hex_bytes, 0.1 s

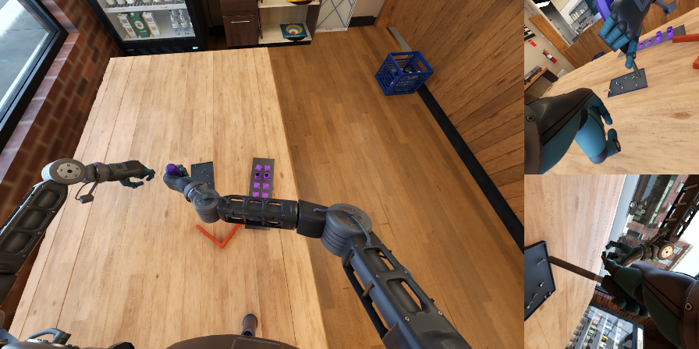R -278 555 288, -15 29 95, -99 -1 -16, 0, tips 65 95 79, 21 29 72, 5 27 64, -12 30 65. L -444 636 258, 0 100 0, -79 0 -61, 3, tips 18 -34 107, 18 -60 108, 6 -43 74, -10 -40 66. Base. Head 7 66. Camera 707, 0 91 41, 100 0 0

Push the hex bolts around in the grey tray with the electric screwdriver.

800800800800800800FFF800800800800800800800800800800800800800800800800800800F8A800800800800800800800800800800800800800800800800800
